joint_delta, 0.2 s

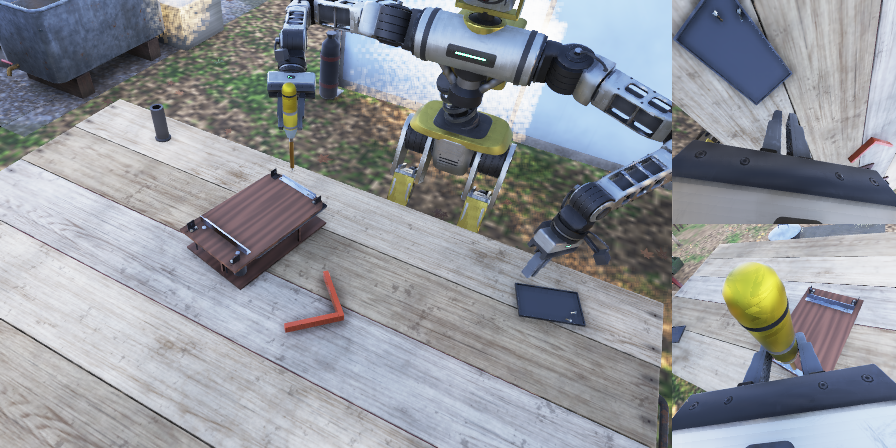R joints 116 107 -114 132 86 -43 1, 403 -326 263, 71 36 -60, 44 -90 -3, 33. L joints 70 72 -85 109 -95 65 90, 422 295 104, 14 -22 -96, 79 -56 25, 8. Torso joints 407. Base. Camera 1273 182 921, -66 -28 -70, -44 90 6

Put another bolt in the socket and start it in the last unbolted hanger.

R513535470492492498455490 L499515498466494543641501 T498 B500500500
